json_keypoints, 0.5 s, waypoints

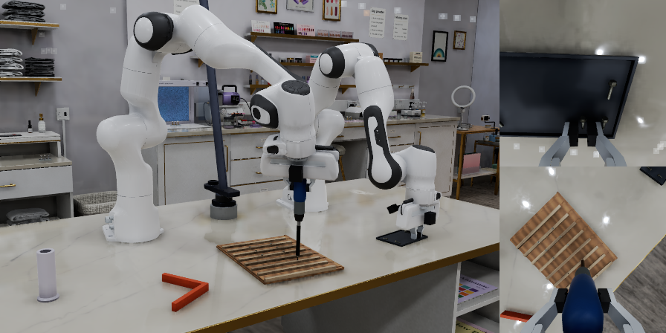R 539 -82 224, -23 27 -93, 76 65 0, 34. L 547 399 15, 0 0 -100, -15 99 0, 10. Camera 1574 -923 509, -82 54 -17, 55 84 1
{"right": {"points": [567.3, -114.5, 336.3, 518.7, -100.0, 224.2, 559.9, -64.7, 224.0]}, "left": {"points": [547.3, 399.4, 135.0, 544.8, 414.0, 15.0, 549.3, 384.6, 15.0]}}

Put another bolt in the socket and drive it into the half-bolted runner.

{"right": {"points": [567.2, -115.1, 333.2, 531.5, -89.5, 221.0, 547.0, -76.2, 221.0]}, "left": {"points": [547.4, 399.4, 134.1, 545.0, 412.5, 14.1, 549.0, 386.2, 14.1]}}
